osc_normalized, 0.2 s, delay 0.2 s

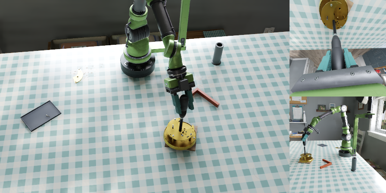R 459 129 979, 55 16 -82, -28 96 0, 39. Camera 1229 -98 1974, -64 7 -76, 11 99 0

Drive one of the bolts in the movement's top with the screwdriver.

[0.000, 0.000, 0.000, 0.000, 0.000, 0.000, 0.38]
